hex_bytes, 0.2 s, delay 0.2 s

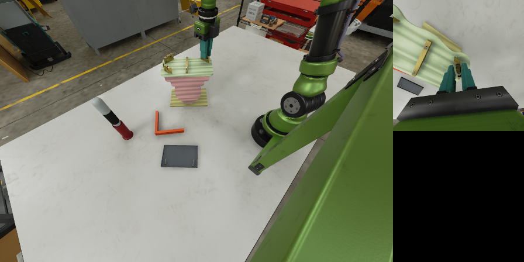R 41 320 588, 0 100 0, 68 0 73, 18. Camera 1291, 0 86 51, 100 0 0

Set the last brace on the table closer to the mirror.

7428ED77E8018027C6BDB
